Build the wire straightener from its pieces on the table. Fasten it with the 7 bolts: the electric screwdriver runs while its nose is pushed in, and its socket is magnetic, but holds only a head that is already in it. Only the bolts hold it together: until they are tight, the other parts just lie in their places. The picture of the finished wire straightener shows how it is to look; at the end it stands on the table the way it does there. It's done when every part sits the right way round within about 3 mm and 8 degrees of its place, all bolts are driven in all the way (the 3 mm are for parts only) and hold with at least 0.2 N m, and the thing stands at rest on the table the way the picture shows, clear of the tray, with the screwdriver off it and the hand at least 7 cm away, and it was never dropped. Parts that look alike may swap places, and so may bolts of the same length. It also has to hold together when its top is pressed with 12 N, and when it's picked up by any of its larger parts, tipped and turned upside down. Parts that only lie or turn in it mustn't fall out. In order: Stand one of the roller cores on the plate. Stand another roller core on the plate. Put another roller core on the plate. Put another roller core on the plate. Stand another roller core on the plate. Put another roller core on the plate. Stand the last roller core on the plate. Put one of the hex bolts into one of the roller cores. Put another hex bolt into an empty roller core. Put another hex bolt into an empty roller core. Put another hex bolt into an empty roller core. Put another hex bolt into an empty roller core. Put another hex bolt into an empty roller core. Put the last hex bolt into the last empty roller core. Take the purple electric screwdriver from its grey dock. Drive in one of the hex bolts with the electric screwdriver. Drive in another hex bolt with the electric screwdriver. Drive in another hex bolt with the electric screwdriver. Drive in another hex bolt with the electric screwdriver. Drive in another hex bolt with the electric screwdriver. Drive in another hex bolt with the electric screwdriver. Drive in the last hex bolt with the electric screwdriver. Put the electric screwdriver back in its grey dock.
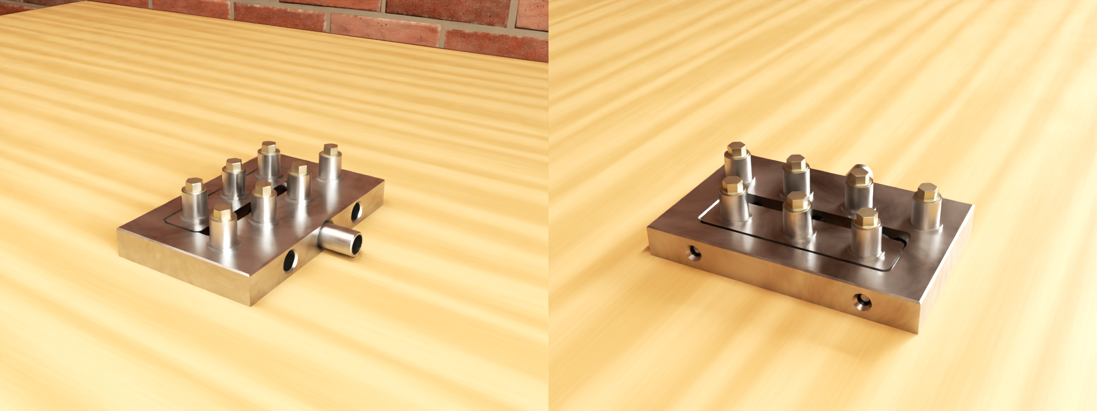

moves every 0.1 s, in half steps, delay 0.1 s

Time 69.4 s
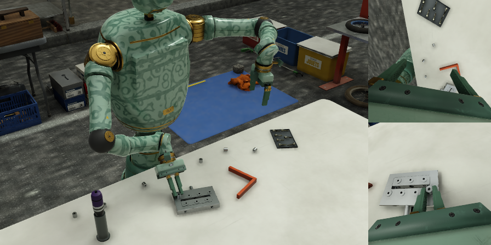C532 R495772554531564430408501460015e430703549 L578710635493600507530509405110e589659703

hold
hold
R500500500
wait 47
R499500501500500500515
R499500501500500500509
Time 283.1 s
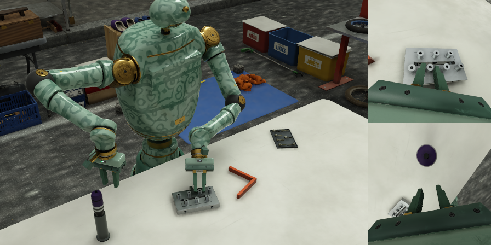C532 R438735527500600498406500535032e381656565 L515771558500565424400500500021e557731659

L501460501
L510444507
L529436522500500503500
L549438536504496507500
L566452550507492513500
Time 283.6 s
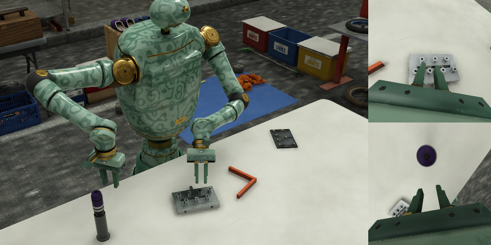C532 R438735527500600499406500535032e381656565 L521756563499566425400498499021e566727662

L576468559512490520500
L578480566515488525500
L579486568516484527500
L580490563519482529500e551476565
L579494559522480529500
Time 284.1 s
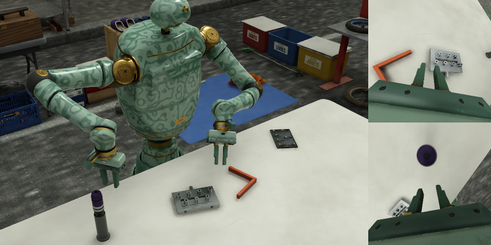C532 R438735527500600499406500535032e381656565 L542750580492575434404476485021e582721679

L580498561523478531500
L580500561525478529500
L579500559525476529500
L580500558527474529500
L580502558529472528500
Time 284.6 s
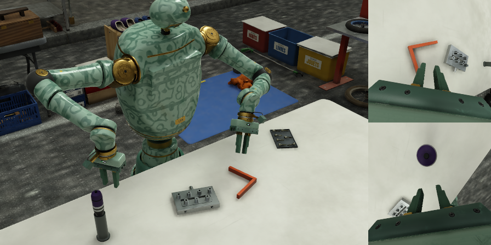C532 R438735527500600498406500535032e381656565 L562750595484584448418459460021e593711695

L579502559529472528500
L578506561530472526500
L578508558530472523500
L579510556532470522500
L579510556533470521500
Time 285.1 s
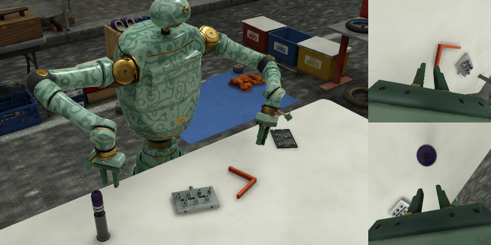C532 R438735527500600498406500535032e381656565 L586752612473591468447458426021e597702703

L579508559533470518500
L578508561533470515500
L575510561534470513500
L572514561536472512500
L572514561534472511500
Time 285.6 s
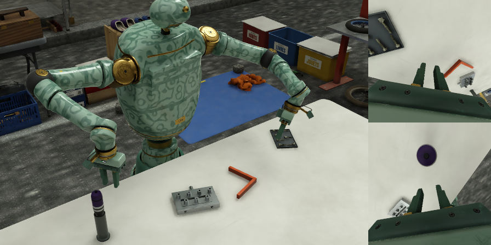C532 R438735527500600498406500535032e381656565 L608756629465593489477480405021e599696703

L571518559531474508500
L565528557528478505500
L555538547523482502500
L533546529513490501500
L516546515
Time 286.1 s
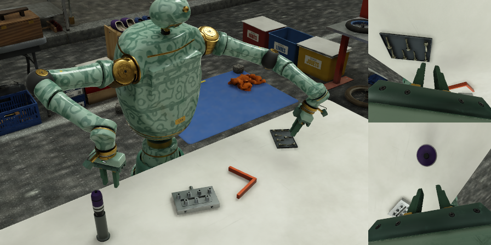C532 R438735527500600498406500535032e381656565 L623764643460591502497501400021e599697696

L506534506
L501520501
hold
hold
hold
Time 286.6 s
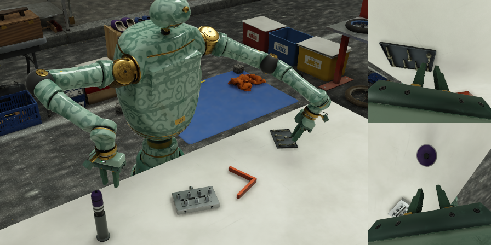C532 R438735527500600498406500535032e381656565 L624769643460592503496501400021e598699695

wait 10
L500500500
hold
hold
hold
hold
hold
hold
hold
hold
L501500501500498500500
L501500501497494503500
L500502500493490507500
L501504501489486509500
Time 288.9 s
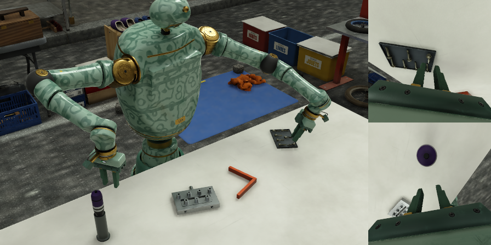C532 R438735527500600498406500535032e381656565 L624770643458591499501499400021e598700695

L500506503487484510500
L500506503488484513500
L500508503490488510500
L499510501
L499510501499498501500
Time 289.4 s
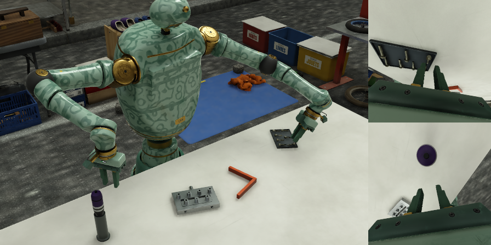C532 R438735527500600498406500535032e381656565 L625772644451586486512490401021e597702697

L499510501499498501500
L499510501499498501500
L499510501499498501500
L500508503
L499508501499498501500
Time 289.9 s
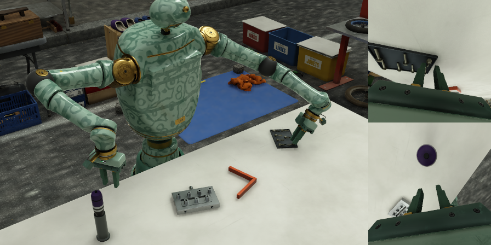C532 R438735527500600498406500535032e381656565 L624775644450585484514490402021e596704696

L499510501
L501512501
L501510501
hold
L499500501500500500479
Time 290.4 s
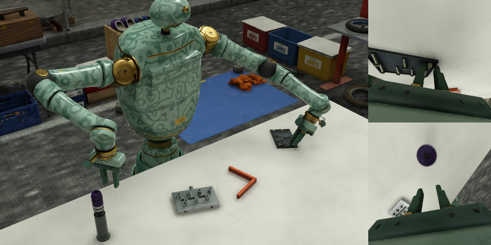C532 R438735527500600498406500535032e381656565 L625778645450585483515489402021e596705694

hold
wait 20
L500498500
L500496500
L499490501
L499472501
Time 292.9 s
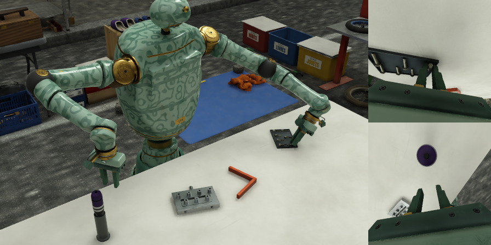C532 R438735527500600498406500535032e381656565 L624777645450585483515489402014e596704695

L499452501
L493432493
L484420482e513460529
L467422468497504500500
L447432457493508499500
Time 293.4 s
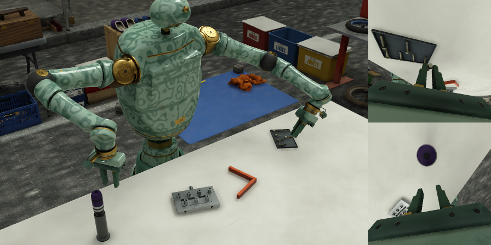C532 R438735527500600498406500535032e381656565 L621759641451585483514488402014e599696704

L435448449489512497500
L431462442482516496500
L425472436477520495500
L422478437474522492500
L422482439471524489500
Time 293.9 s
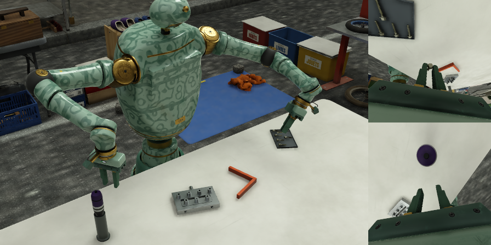C532 R438735527500600499406500535032e381656565 L601749624453585476497471404014e599697706

L422486442471528486500
L422488442470528485500
L421490444469528484500e494518483
L422492442467530482500
L422496436468530481500
